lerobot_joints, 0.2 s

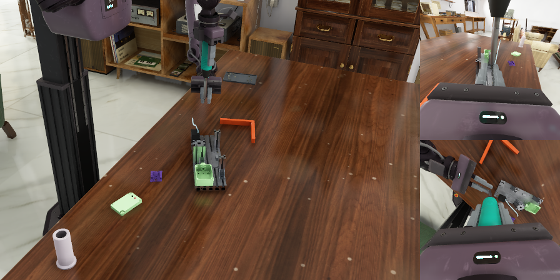R joints 120 -3 -116 93 -60 29 -47, 426 73 294, -1 0 -100, 81 -58 0, 36. L joints 47 58 -108 95 27 33 -127, 425 83 141, 34 -93 -12, -94 -34 0, 12. Torso joints 802. Base. Camera 901 -1229 873, -27 79 -54, 93 35 4
{"right_j1.pos": 120.3, "right_j2.pos": -3.3, "right_j3.pos": -116.5, "right_j4.pos": 93.4, "right_j5.pos": -59.8, "right_j6.pos": 28.9, "right_j7.pos": -47.1, "right_grip.pos": 33, "left_j1.pos": 47.2, "left_j2.pos": 58.0, "left_j3.pos": -108.2, "left_j4.pos": 95.5, "left_j5.pos": 26.6, "left_j6.pos": 33.2, "left_j7.pos": -127.1, "left_grip.pos": 11, "t1.pos": 802.4, "forward.pos": 0.0, "left.pos": 0.0, "turn_left.pos": 0.0}

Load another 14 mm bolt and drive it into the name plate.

{"right_j1.pos": 120.2, "right_j2.pos": -3.3, "right_j3.pos": -116.6, "right_j4.pos": 93.4, "right_j5.pos": -59.8, "right_j6.pos": 28.6, "right_j7.pos": -47.1, "right_grip.pos": 24, "left_j1.pos": 46.3, "left_j2.pos": 58.8, "left_j3.pos": -108.0, "left_j4.pos": 94.4, "left_j5.pos": 27.3, "left_j6.pos": 35.2, "left_j7.pos": -126.2, "left_grip.pos": 13, "t1.pos": 802.5, "forward.pos": -0.2, "left.pos": -0.2, "turn_left.pos": 0.0}
